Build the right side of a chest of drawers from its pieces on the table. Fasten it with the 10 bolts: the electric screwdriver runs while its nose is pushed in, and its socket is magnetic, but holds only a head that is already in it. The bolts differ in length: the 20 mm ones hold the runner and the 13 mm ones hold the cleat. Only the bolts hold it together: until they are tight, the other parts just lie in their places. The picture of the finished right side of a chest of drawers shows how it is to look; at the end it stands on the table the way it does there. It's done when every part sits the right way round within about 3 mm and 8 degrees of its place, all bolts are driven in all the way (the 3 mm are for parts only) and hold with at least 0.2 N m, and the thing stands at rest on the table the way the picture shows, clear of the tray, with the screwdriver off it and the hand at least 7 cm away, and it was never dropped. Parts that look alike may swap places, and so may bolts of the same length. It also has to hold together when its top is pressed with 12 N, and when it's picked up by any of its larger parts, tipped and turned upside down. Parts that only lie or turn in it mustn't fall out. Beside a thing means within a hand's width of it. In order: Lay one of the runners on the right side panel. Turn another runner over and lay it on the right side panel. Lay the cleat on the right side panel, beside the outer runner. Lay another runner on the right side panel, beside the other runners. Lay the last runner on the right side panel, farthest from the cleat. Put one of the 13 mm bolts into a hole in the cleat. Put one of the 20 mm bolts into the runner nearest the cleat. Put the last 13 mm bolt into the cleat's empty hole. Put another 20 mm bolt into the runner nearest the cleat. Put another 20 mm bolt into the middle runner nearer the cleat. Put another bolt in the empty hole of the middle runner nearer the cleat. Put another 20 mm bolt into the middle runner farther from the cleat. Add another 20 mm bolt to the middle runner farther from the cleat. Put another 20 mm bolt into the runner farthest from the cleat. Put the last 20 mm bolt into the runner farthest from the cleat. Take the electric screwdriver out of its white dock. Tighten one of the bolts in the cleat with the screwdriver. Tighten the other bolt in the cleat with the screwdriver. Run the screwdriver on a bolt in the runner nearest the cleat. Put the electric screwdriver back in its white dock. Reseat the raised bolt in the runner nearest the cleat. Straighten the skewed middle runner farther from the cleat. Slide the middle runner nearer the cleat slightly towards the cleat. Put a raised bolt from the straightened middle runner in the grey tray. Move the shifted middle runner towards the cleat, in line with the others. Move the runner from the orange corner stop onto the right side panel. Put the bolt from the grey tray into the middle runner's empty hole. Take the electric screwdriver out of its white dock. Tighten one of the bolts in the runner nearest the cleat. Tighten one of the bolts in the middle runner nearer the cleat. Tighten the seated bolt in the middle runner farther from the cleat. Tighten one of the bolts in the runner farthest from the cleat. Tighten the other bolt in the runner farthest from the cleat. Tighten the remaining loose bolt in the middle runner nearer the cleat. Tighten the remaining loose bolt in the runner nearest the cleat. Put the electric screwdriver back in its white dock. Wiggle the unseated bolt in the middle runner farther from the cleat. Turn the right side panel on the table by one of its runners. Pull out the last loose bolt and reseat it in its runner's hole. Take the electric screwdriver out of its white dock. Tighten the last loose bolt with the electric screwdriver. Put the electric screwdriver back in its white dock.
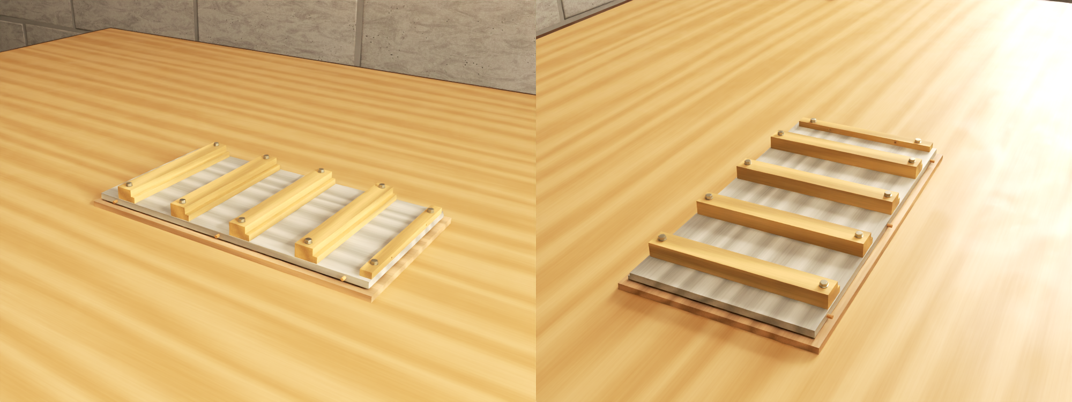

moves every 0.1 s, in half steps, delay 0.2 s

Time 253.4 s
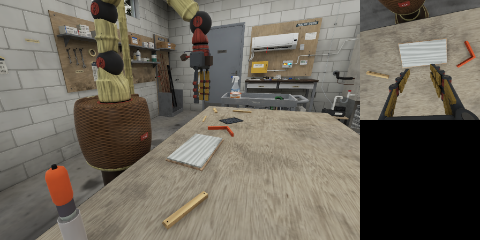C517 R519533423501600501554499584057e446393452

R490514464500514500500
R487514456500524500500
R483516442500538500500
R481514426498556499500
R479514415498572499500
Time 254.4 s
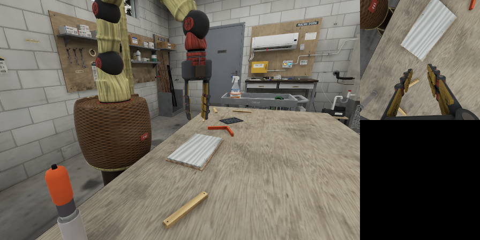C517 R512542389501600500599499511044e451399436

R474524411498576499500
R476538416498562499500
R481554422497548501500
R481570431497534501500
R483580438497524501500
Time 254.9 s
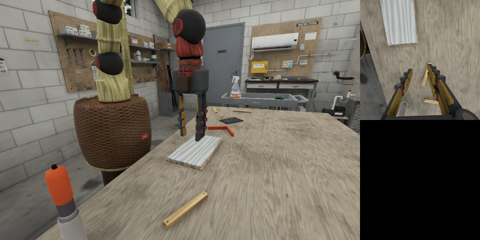C517 R506550364501600500584500445044e453406421

R486582441498518499500
R486576446496516499500
R488568453496514499500
R490554464496510499500
R493536474498508499500
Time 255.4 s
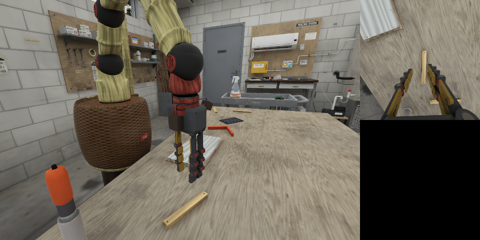C517 R502573346500600500569500428044e459425401

R497518486
hold
hold
hold
hold
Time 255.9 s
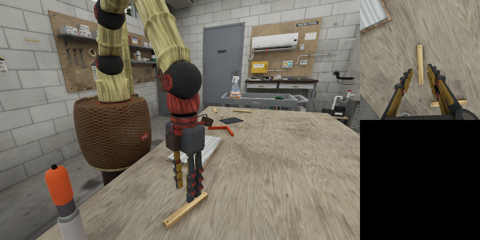C517 R501578342500600500567500426044e460430397

hold
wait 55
R497500501500500500503
R497508501500500500503
R499518504498500499495
R500530504
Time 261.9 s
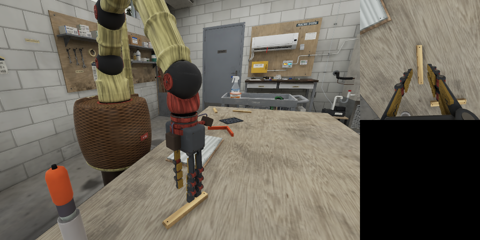C517 R501579342500600499567499426044e460430397

R500540504
R500546504
R500540504500500500500
R499528504
R499512502
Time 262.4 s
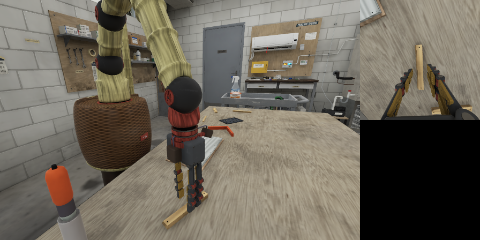C517 R501588342500600499567499426038e462436395

R497506501
R499502502
hold
hold
R499494502500500500479
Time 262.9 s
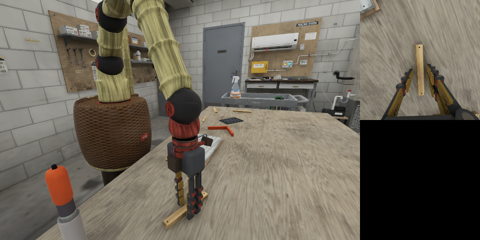C517 R501593342500600499567499426039e463439393

hold
hold
hold
hold
hold
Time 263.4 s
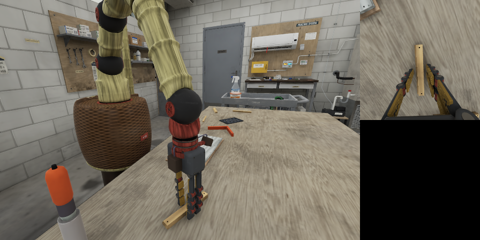C517 R501593342500600499567499426035e463439393

hold
hold
R499498502500500500494
hold
hold
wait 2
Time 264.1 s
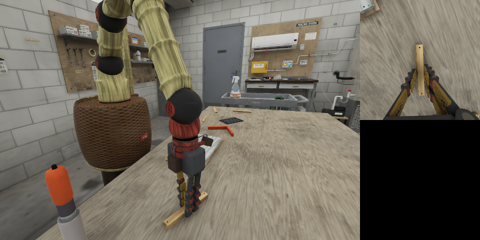C517 R501593342500600499567499426022e463439393

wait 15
R499496504
R499488504
R499478504
R500466511498496499500
R500456522500492500500
R502446539500486500500
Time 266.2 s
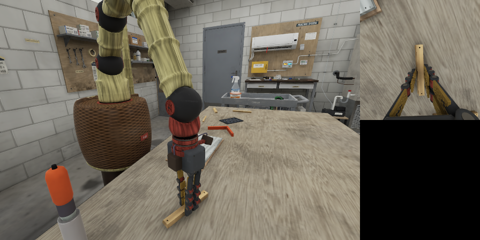C517 R501591342500600499567499426022e463438394

R504442557500478500500
R504448574499464502500
R505456583501452503500
R504470585502438501500
R505482581502424501500
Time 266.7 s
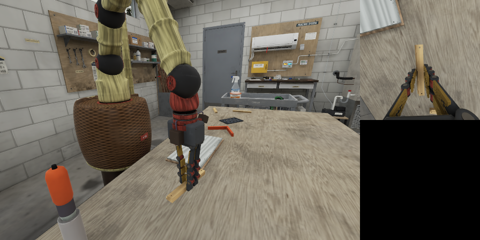C517 R502579354501600498579498439022e461426404

R504492581502414501500
R502496580502410501500
R502498578502408501500
R502498580502408501500
R503500582502412501500
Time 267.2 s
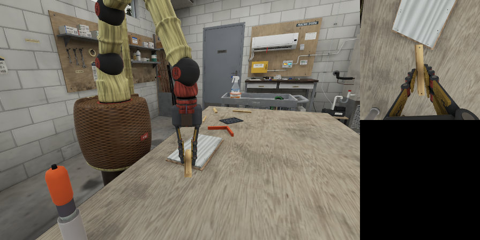C517 R503575378501600498599499514022e462417418

R504500585502418501500
R505506588503430499500
R505512588503444499500
R502522578501458498500
R504526563500472500500
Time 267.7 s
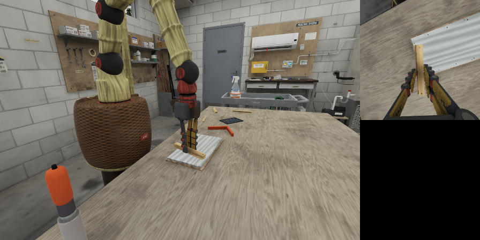C517 R504576397501600499568500574022e464414427

R501530541502484501500
R501526520
R500520506501498498500
R497512501
hold
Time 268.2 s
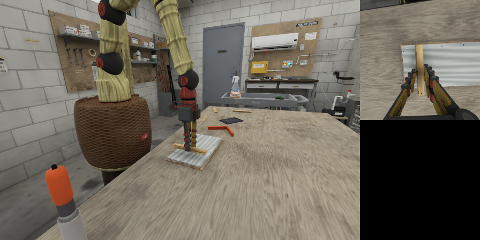C517 R506583412500600500548500588022e470418432

R497498501
hold
hold
hold
hold
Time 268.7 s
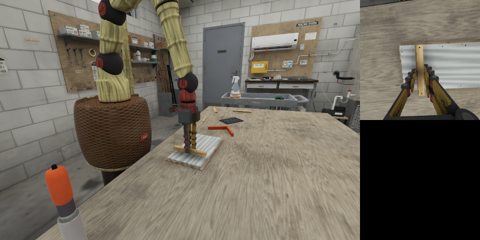C517 R506585412501600500548500588022e471419432

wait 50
R498502499
R498508499
R497514501
R497516501
R497512501
R498504499
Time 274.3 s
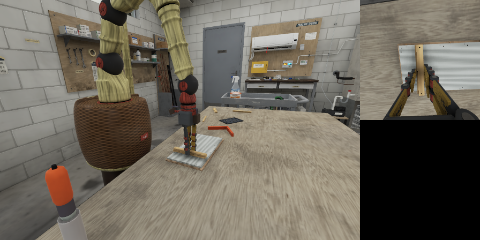C517 R505588412501600500548500588022e472421431

R498500499
hold
hold
hold
hold
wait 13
